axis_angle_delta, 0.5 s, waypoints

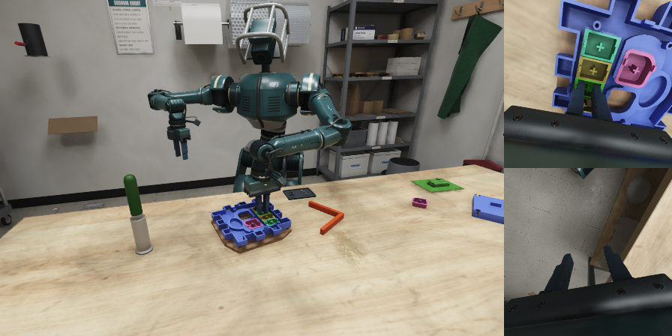R 349 -291 140, 0 0 -100, 48 88 0, 52. L 536 124 34, 0 0 -100, 69 -73 0, 13. Base. Camera 1244 329 466, -89 -30 -35, -31 95 -2

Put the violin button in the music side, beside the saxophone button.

left position: -0.1 0.3 4.1; rotation: 0.27 0.35 0.90 1.1
base: 0.0 0.0 0.0
